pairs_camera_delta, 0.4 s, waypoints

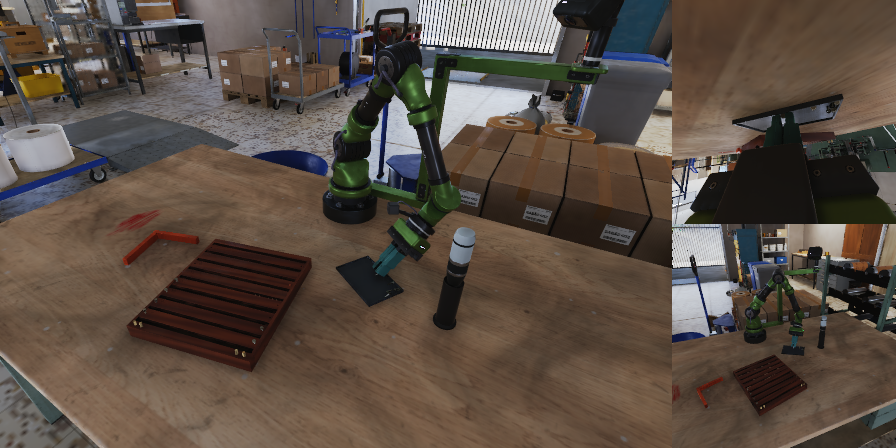R 109 107 873, -64 74 21, 34 51 -79, 6. Camera 586, 1 -84 -54

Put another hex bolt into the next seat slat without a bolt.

position x=-7 y=-18 z=-13 rotation rx=-0.2 ry=+1.9 rz=-0.4 grip=-6
